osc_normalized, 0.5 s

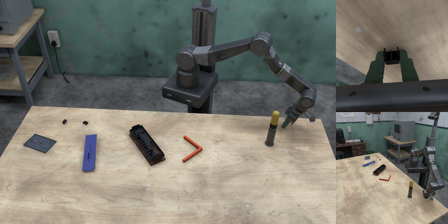R 87 611 18, -3 -35 -94, 100 -10 0, 24. Base. Camera 1696 739 1344, -68 -37 -64, -46 89 -2

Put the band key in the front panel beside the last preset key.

[-0.005, -0.001, 0.090, 0.027, -0.154, -0.107, 0.99, 0.000, 0.000, 0.000]
